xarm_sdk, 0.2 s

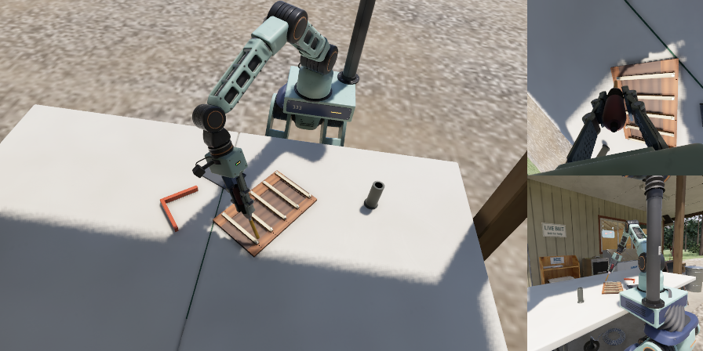R 637 -161 153, 24 38 -89, -45 -77 -45, 30. Base. Camera 1290 -49 1035, -66 -6 -75, -15 99 5
arm.set_servo_cartesian([637.1, -160.5, 152.5, -153.3, -1.1, -30.7])
arm.set_gripper_position(186)
base.move(0.0, 0.0, 0.0)

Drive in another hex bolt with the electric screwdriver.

arm.set_servo_cartesian([634.2, -143.7, 160.5, -159.6, -1.1, -30.6])
arm.set_gripper_position(8)
base.move(0.0, -0.1, 0.0)
